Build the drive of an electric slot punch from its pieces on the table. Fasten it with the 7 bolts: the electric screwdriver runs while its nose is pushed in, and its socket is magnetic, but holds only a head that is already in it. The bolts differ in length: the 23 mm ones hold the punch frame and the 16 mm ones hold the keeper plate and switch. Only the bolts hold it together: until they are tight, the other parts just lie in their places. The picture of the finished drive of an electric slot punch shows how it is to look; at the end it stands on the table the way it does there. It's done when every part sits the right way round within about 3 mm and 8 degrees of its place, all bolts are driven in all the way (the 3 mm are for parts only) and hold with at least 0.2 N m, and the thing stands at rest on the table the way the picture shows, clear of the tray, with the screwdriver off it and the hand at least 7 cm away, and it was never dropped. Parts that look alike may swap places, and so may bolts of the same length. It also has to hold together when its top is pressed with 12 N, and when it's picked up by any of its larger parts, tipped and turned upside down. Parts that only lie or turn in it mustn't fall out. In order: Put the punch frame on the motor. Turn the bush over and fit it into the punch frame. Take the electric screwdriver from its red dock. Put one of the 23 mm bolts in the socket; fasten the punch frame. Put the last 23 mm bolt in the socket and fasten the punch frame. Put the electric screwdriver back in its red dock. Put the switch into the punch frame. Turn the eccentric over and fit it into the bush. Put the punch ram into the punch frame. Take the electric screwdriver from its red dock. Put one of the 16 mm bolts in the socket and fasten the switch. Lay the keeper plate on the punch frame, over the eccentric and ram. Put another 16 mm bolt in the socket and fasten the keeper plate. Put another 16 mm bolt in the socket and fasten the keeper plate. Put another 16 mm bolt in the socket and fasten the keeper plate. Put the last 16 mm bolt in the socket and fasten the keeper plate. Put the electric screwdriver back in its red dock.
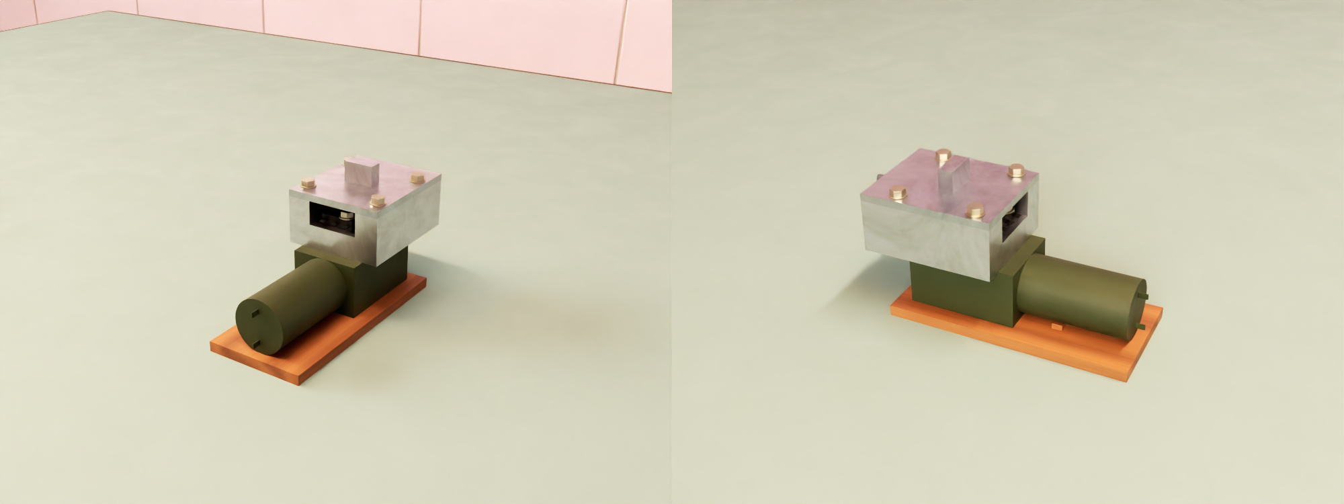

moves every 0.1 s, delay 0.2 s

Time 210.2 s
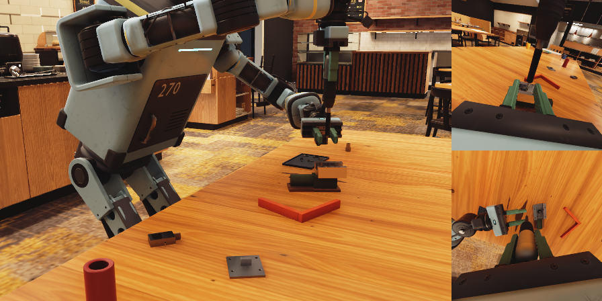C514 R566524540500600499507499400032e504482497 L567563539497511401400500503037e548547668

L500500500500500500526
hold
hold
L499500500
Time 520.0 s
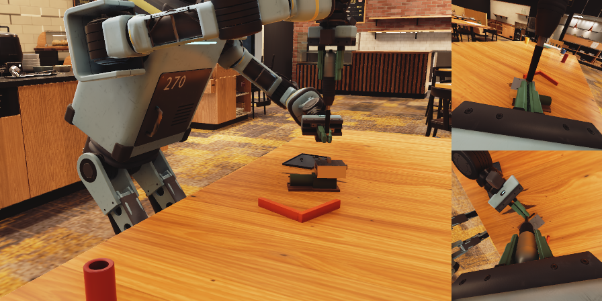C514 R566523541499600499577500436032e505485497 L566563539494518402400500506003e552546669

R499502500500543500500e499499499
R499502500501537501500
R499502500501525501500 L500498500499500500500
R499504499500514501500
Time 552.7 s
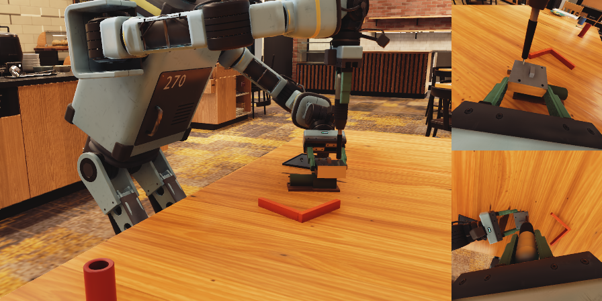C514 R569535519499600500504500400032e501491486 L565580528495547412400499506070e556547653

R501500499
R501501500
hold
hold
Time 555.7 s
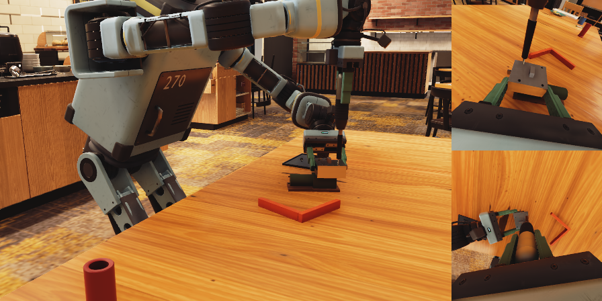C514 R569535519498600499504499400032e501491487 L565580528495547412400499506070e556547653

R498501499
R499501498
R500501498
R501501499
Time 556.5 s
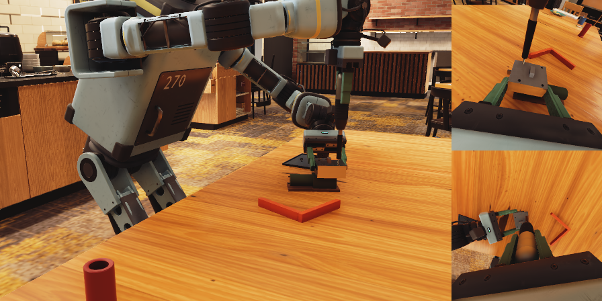C514 R569535519498600500504500400032e501491487 L565580528495547412400499506070e556547653

hold
R500501499
R499501500
R499502500
hold
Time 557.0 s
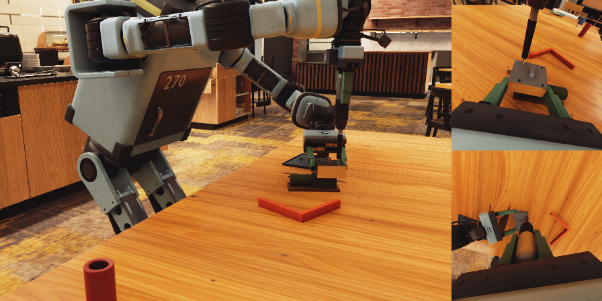C514 R569535519498600500504500400032e501491487 L565580528495547412400499506070e556547653

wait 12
R500501500
R500500499
R500499499
R501499499
R501499500
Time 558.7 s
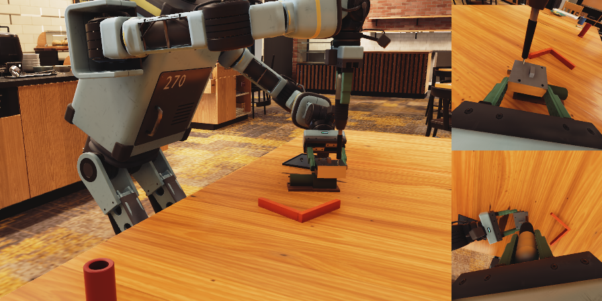C514 R569535519499600500504500400032e501491486 L565580528495547412400499506070e556547653

R501499501
R500499502
R499499502
R498499501
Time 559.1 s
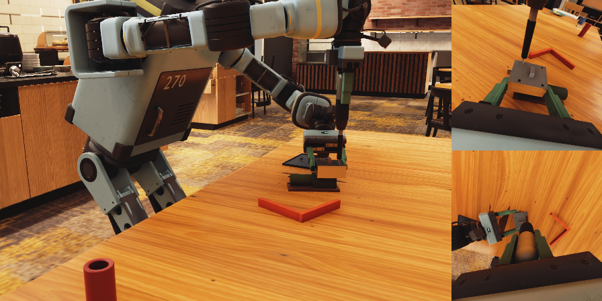C514 R569535519498600500504500400032e501491487 L565580528495547412400499506070e556547653

R498499500
R499499499
R500499499
R501499499
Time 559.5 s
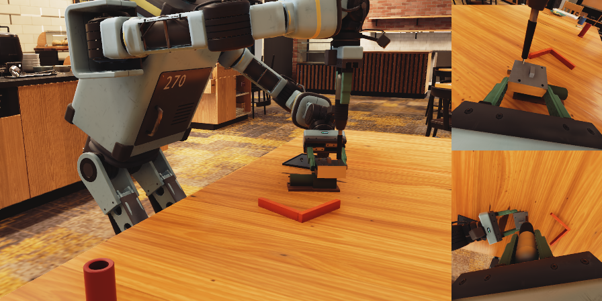C514 R569535519499600499504499400032e501491486 L565580528495547412400499506070e556547653

hold
R501500500
R501500501
R500499501
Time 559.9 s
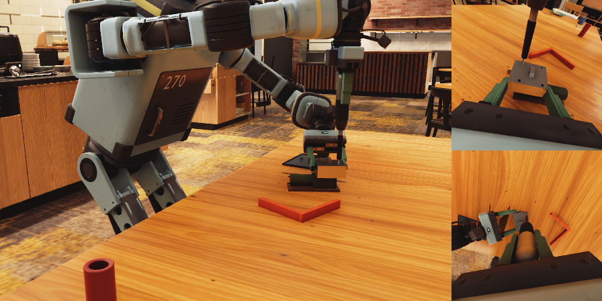C514 R569535519498600500504500400032e501492487 L565580528495547412400499506070e556547653

hold
R499499501500500499500
R499500501
R500501500e499497499
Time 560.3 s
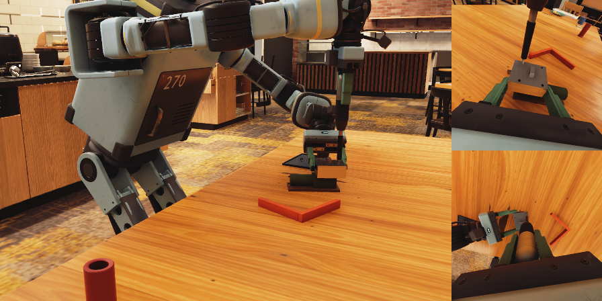C514 R569535519498600499504500400032e501492487 L565580528495547412400499506070e556547653

hold
hold
hold
hold
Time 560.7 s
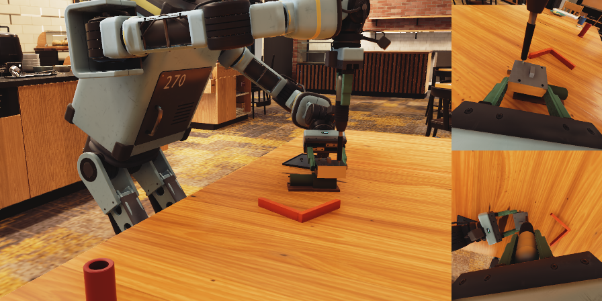C514 R569536519499600499504500400032e501491487 L565580528495547412400499506070e556547653

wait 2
R500501501
R500505501
R500508500
R500508500
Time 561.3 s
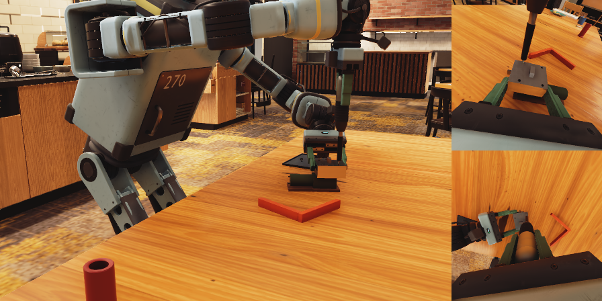C514 R569536519499600499504499400032e501491487 L565580528495547412400499506070e556547653

R500508500
hold
R500504500
hold
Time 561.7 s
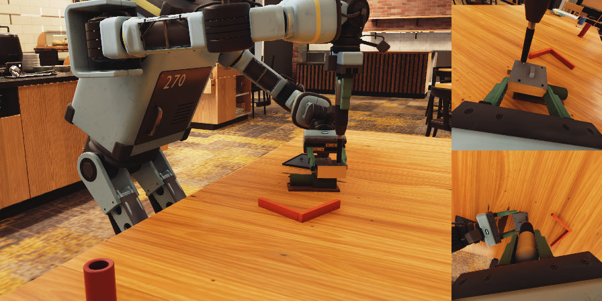C514 R569539519499600499504499400032e501492486 L565580528495547412400499506070e556547653

hold
hold
R501505500
hold
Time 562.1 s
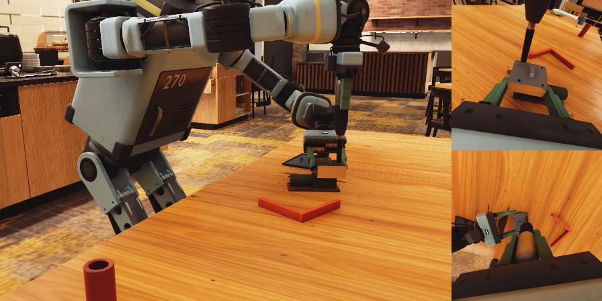C514 R569539519499600499504499400032e501492486 L565580528495547412400499505070e556547653

hold
R500504500
hold
hold
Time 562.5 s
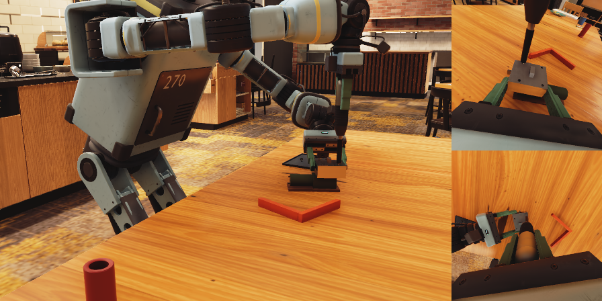C514 R569539519498600499504499400032e501493487 L565580528495547412400499505070e556547653

R500505500
hold
hold
hold
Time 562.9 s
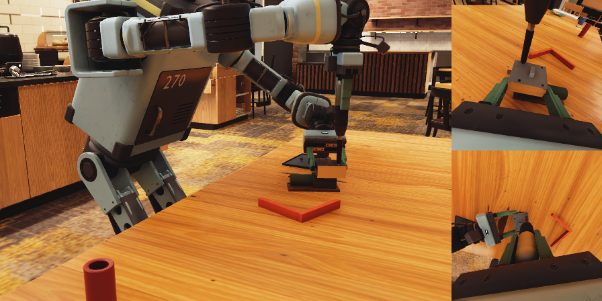C514 R569539519499600499504499400032e501493486 L565580528495547412400499505070e556547653

hold
hold
R500505500
hold
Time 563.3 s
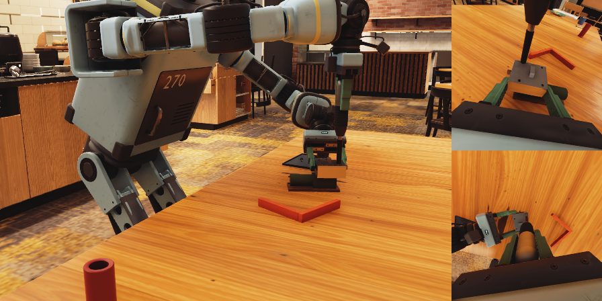C514 R569539519499600499504499400032e501493486 L565580528495547412400499505070e556547653

hold
hold
hold
hold
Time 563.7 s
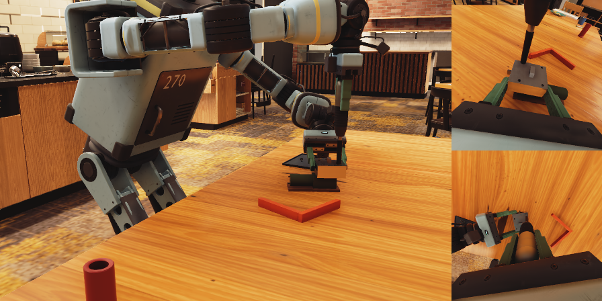C514 R569539519499600499504499400032e501493486 L565580528495547412400499505070e556547653

R500505500
hold
hold
hold
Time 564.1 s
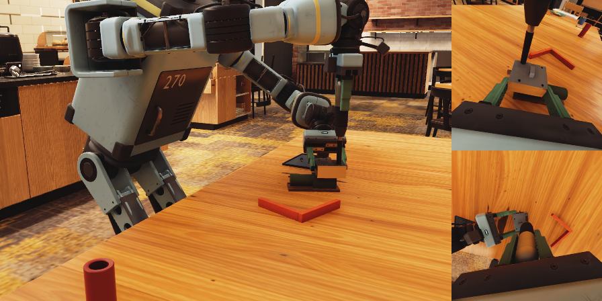C514 R569540519499600499504499400032e501493486 L565580528495547412400499505070e556547653

R501505500
hold
hold
R500505500
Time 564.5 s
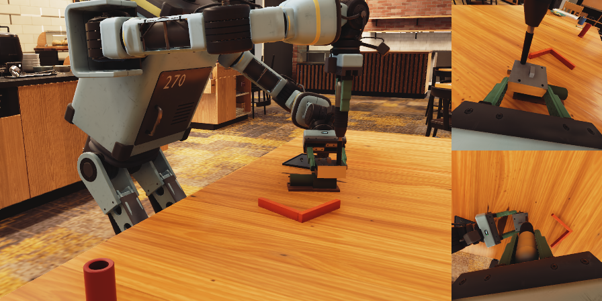C514 R569540519499600499504499400032e501493487 L565580528495547412400499505070e556547653

hold
hold
hold
R500505500
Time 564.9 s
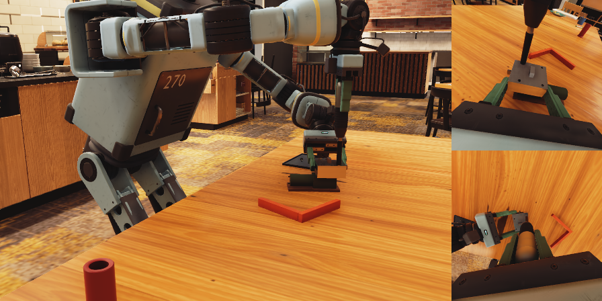C514 R569540519499600499505499400032e501493486 L565580528495547412400499506070e556547653

hold
hold
R500506500
hold
R500505500
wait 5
R500506500
hold
hold
R500505500
hold
hold
R500506500
hold
hold
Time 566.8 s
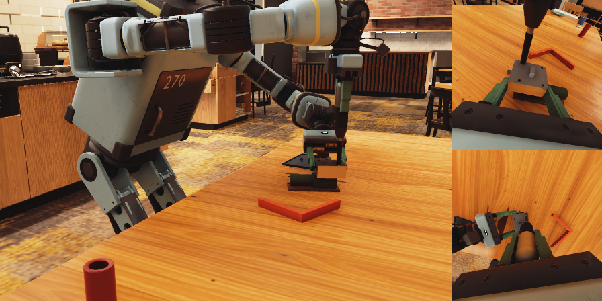C514 R569540519499600499504499400032e501493486 L565580528495547412400499505070e556547653

R500505500
hold
hold
hold
